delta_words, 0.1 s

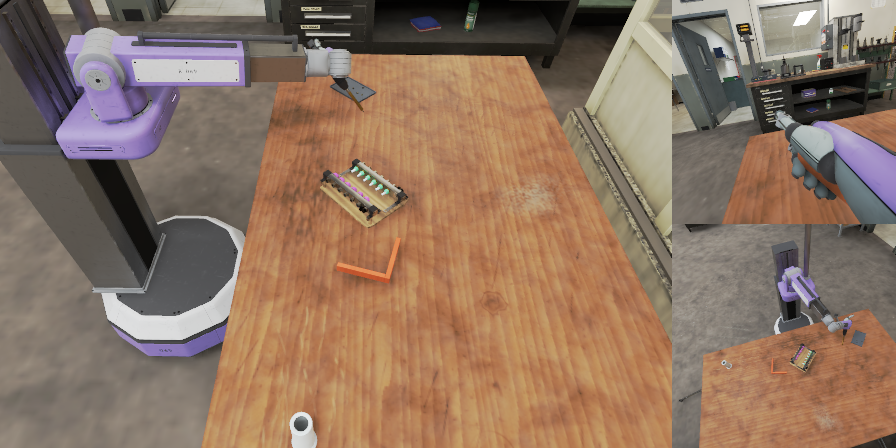R -78 747 1344, -63 66 40, 45 -10 89, 0, tips 66 95 80, 22 32 69, 5 31 69, -11 30 70, -28 37 72. Base. Camera 1655, 0 75 66, 100 0 0

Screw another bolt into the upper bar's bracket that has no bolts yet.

R right 2 up 25 near 43 tipaway 5 cw 7 tipleft 4t499501500i500501494m500502494r500501495l500500498 B500500500
